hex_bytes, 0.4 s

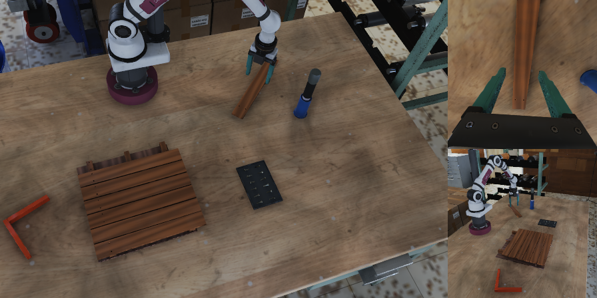R 214 1148 1010, 0 100 0, 88 0 -47, 63. Camera 1210, 7 85 52, 100 -8 0

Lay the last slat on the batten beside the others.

80F80A84F800800800423
